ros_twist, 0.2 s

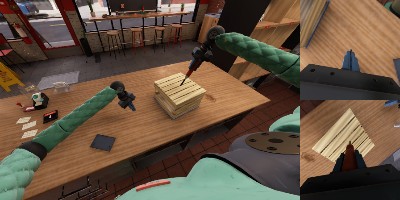R 647 -544 1143, 12 28 -95, 34 89 31, 30. L 647 -102 902, -17 -33 -93, -47 85 -22, 2. Base. Head -21 46. Camera 137 -35 1522, 64 -25 -72, -36 -93 0

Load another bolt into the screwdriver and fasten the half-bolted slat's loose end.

right_twist: {linear: {x: -0.011, y: 0.221, z: -0.036}, angular: {x: 0.63, y: -0.25, z: -0.06}}
right_gripper: {position: 0.021}
left_twist: {linear: {x: 0.091, y: -0.185, z: 0.082}, angular: {x: -0.13, y: 0.55, z: 0.90}}
left_gripper: {position: 0.000}
cmd_vel: {linear: {x: 0.000, y: 0.000}, angular: {z: 0.00}}
head: {pan: 0.00, tilt: 0.00}
